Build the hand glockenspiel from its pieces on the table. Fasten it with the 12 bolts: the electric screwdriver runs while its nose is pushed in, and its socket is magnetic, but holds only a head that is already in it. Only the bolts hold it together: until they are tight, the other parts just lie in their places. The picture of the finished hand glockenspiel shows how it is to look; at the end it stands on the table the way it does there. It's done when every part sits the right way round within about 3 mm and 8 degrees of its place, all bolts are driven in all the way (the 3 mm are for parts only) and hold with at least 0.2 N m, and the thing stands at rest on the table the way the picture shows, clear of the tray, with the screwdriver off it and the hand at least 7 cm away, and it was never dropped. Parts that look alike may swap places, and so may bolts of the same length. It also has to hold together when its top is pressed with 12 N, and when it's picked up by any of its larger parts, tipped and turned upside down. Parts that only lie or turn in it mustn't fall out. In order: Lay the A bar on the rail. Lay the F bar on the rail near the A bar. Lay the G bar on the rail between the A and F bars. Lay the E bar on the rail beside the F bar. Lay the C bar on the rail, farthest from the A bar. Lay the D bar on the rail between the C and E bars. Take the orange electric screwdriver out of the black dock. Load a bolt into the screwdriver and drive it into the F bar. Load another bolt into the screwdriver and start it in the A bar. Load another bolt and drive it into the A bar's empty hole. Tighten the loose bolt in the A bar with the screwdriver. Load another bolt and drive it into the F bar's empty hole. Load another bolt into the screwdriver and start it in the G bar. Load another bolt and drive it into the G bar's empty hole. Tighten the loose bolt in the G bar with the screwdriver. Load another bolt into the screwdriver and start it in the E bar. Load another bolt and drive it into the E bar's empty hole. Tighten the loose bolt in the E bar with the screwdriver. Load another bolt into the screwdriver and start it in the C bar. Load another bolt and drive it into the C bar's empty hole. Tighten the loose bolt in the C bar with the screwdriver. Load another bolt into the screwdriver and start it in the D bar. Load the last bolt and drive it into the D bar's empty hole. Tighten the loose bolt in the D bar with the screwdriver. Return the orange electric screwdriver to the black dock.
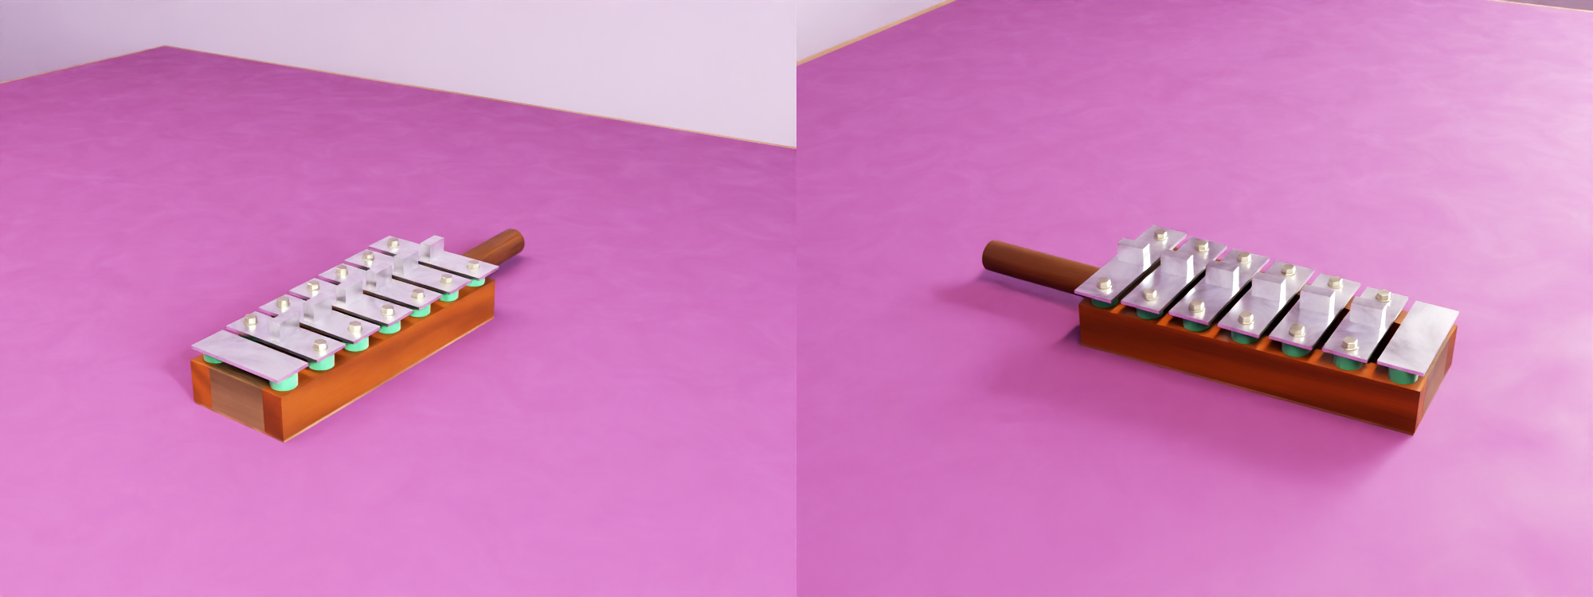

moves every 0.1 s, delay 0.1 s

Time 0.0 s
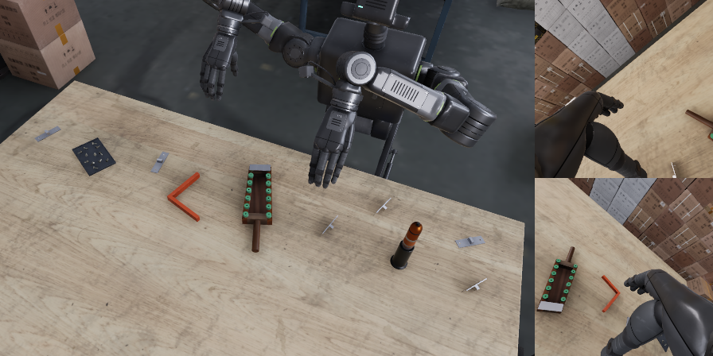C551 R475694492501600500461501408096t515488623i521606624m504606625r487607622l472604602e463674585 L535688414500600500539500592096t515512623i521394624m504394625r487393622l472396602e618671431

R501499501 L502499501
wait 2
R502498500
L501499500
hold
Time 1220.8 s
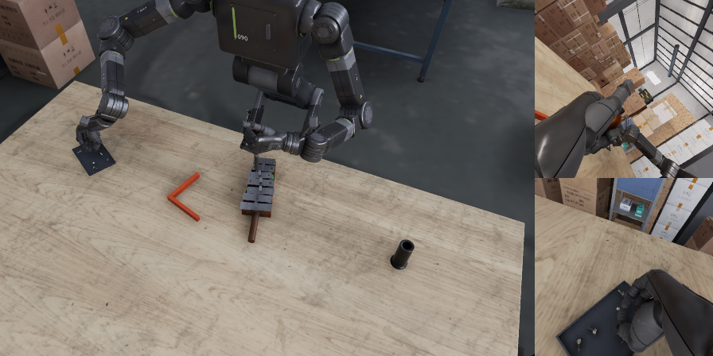C551 R353769498487593465411505545000t518539606i519552608m507545564r490542557l479541552e373708581 L485708476427479566565509575000t567405579i522468570m505470561r489471558l471450572e581748520

R528484493488488494500 L497458525500511500500
R530486491487487493500e495489518 L497466529500510500500
R530486490487486493500 L497477529500508500500
R529486490488486493500 L499488523500505500500
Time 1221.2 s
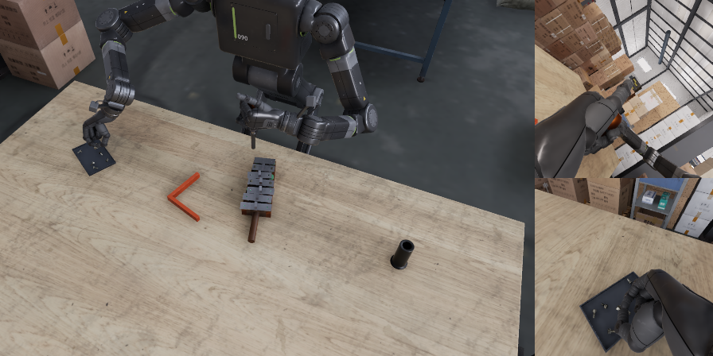C551 R365763494502586449406518527000t518539606i519552607m507545564r490542557l479541552e371704588 L484693487438480576576509565000t567405579i522468570m505470561r489471558l471450572e582745513

R529485490488486493500 L500495515500503500500
R530486490487486493500
R532486489487486493500
R531487489487486493500
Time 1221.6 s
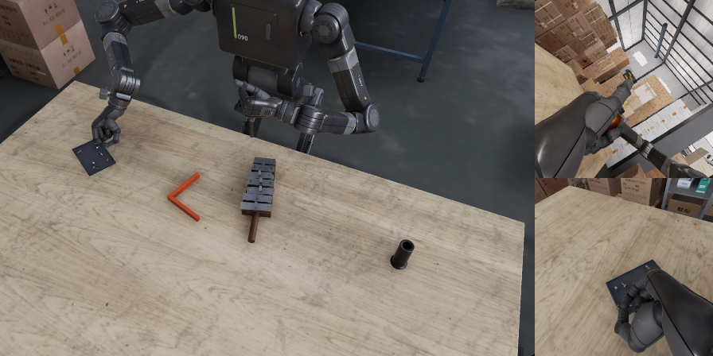C551 R379756489523573436405531501000t518539606i519552607m507545564r490542557l479541552e370702594 L484691493441479578578509562000t567405579i522468570m505470561r489471558l471450572e583745514

R531487489487486493500
R530488489487487494500
R530488488487487494500
R531490488487486493500
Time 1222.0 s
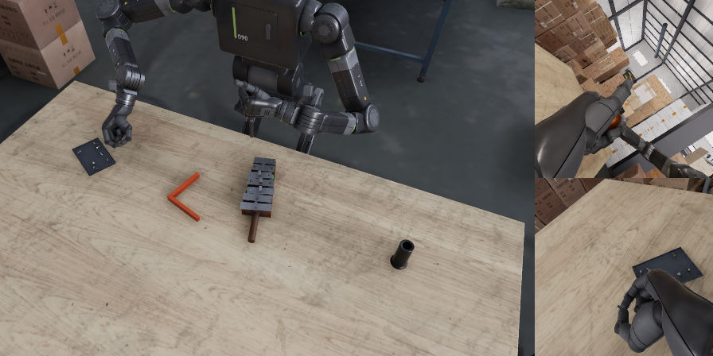C551 R391751485539560430409537481000t518539606i519552607m507545564r490542557l479541552e371702597 L484691493441479578578509562000t567405579i522468570m505470561r489471558l471450572e583745514

R532492488487486493500e501502501
R533495489487486493500
R533497489487486493500
R532499488488487493500
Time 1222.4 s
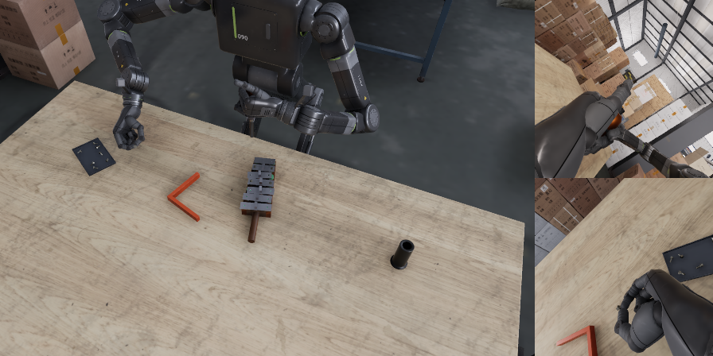C551 R405748480558542431419540456000t518539606i519552607m507545564r490542557l479541552e372704596 L484691493441479578578509562000t567405579i522468570m505470561r489471558l471450572e583745514

R531499486488487494500
R531498485487487494500
R533498485487486493500
R533497485487486493500
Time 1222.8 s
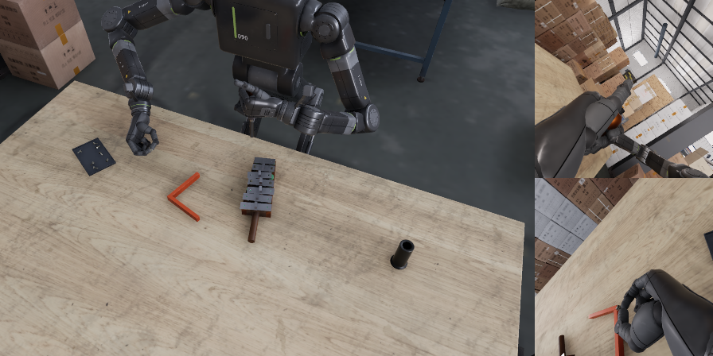C551 R419747474574524437433537435000t518539606i519552607m507545564r490542557l479541552e375712592 L484691493441479578578509562000t567405579i522468570m505470561r489471558l471450572e583745514

R533496485487487494500
R533496486487487494500
R534496487488486493500i501497498
R533496488488486493500
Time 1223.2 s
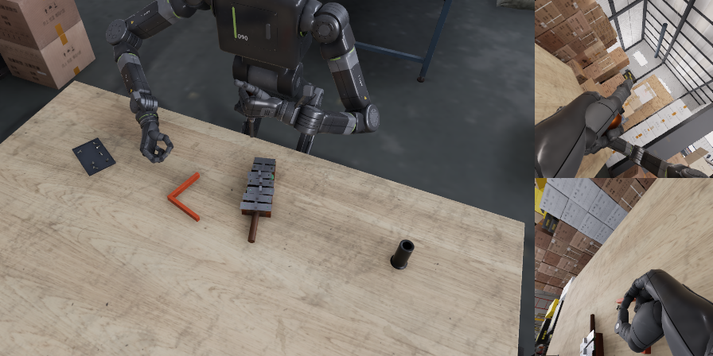C551 R433745469586507450450529418000t518539606i519552607m507545564r490542557l479541552e378718583 L484691493441479578578509562000t567405579i522468570m505470561r489471558l471450572e583745514

R533496487487487493500
R534497486487487494500e516517470
R534497484488487494500
R533496484488486494500
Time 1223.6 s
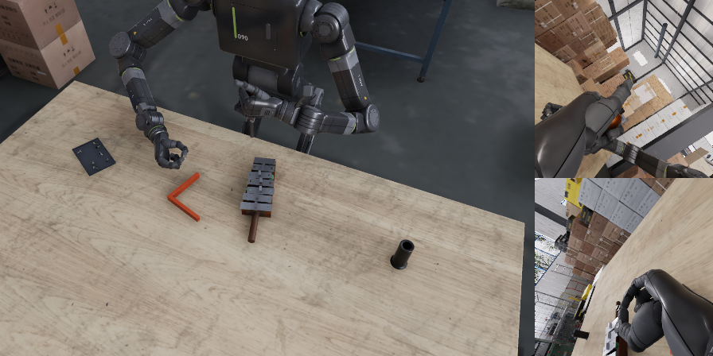C551 R447743464594491468470516406000t518539606i520552607m507545564r490542557l479541552e384724571 L484691493441479578578509562000t567405579i522468570m505470561r489471558l471450572e583745514

R531496485488487494500
R528497487489489494500 L500499501
R524498490491491495500
R517499493494494497500
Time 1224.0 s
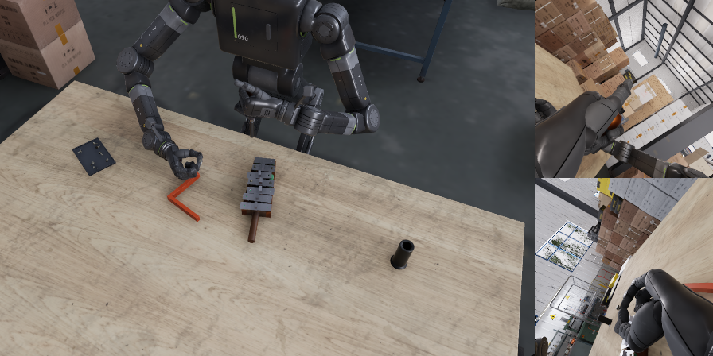C551 R459741459597479487488503401000t518539606i520552607m507545564r490542557l479541552e393728557 L484691492441479578578509562000t567405579i522468570m505470561r489471558l471450572e583745514

R510499496497496499500
hold
R501498500
hold
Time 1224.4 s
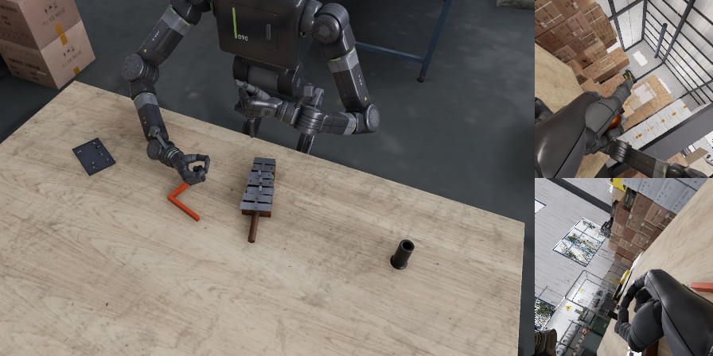C551 R463741457597477493493499400000t518539606i520552607m507545564r490542557l479541552e395728554 L484691492441479578578509562000t567405579i522468570m505470561r489471558l471450572e583745514

R500499501
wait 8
Ri500497498
hold
hold
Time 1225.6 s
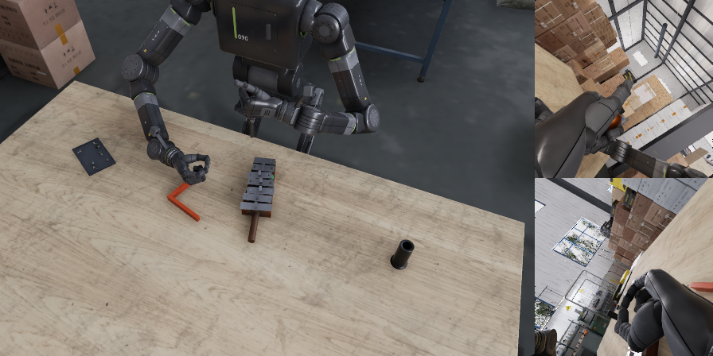C551 R463741457597477493492499400000t518539606i520552607m507545564r490542557l479541552e395728554 L484691492441479578578509562000t567405579i522468570m505470561r489471558l471450572e583745514

hold
hold
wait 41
Ri500497499
hold
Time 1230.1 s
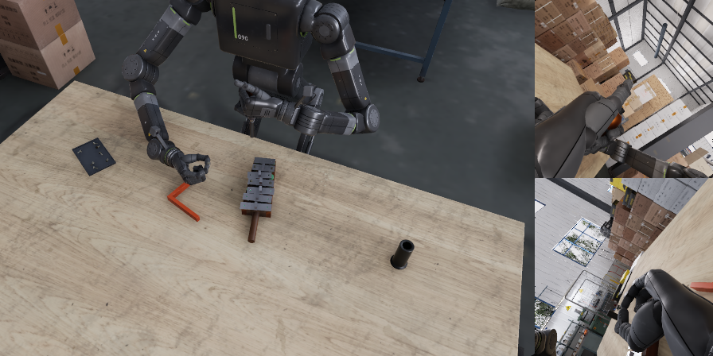C551 R463741457597477493492499400000t518539606i519552607m507545564r490542557l479541552e395728554 L484691492441479578578509562000t567405579i522468570m505470561r489471558l471450572e583745514

Rt501503498
hold
hold
L499499500
L496499498
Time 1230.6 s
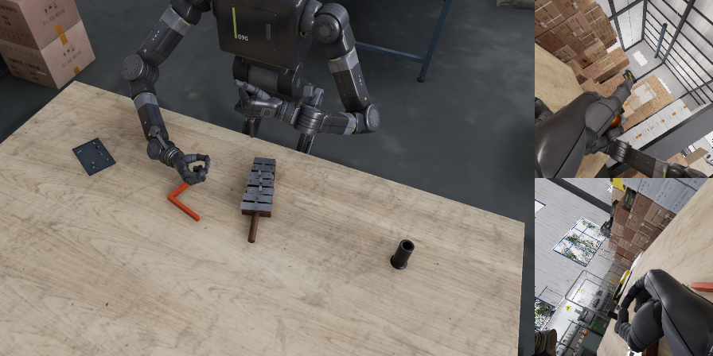C551 R463741457597477493492499400000t518539606i519552608m507545564r490542557l479541552e395728554 L484691492441479578578509562000t567405579i522468570m505470561r489471558l471450572e583745514

L490499495499498499500
L480498488499495499500
L471498481499493499500
L461498472499491499500
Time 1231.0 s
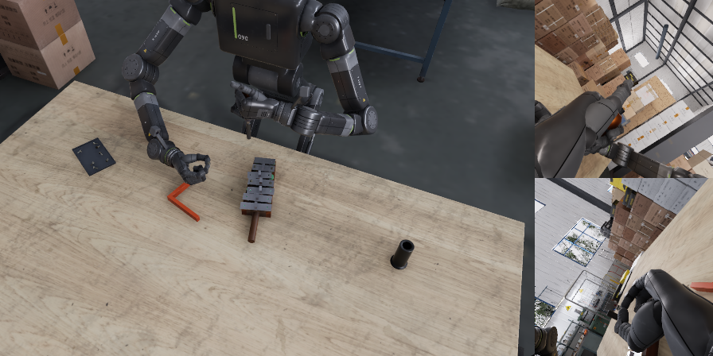C551 R463741458597477493492499400000t518539606i519552608m507545564r490542557l479541552e395728554 L478691489437480575576509565000t567405579i522468570m505470561r489471558l471450572e578746509

L455499467499490499500
L453498466499490499500
L456499469499490498500
L463500474499490498500
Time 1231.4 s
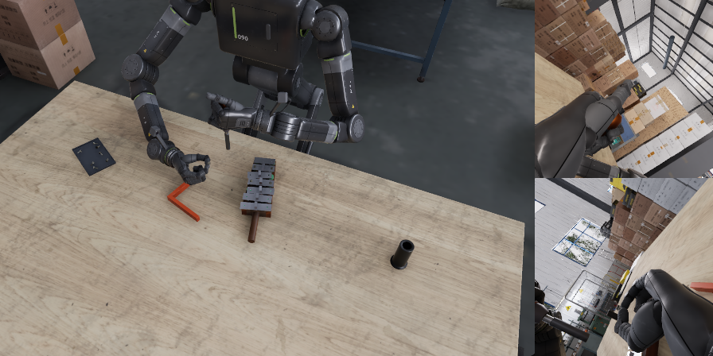C551 R463741457597477493492499400000t518539606i519552608m507545564r490542557l479541552e395728554 L460691475429481567567509574000t567405579i522468570m505470561r489471558l471450572e563744499

L471502479499492499500
R501499501499500500500 L482504487499494499500
L491506494
L498507499
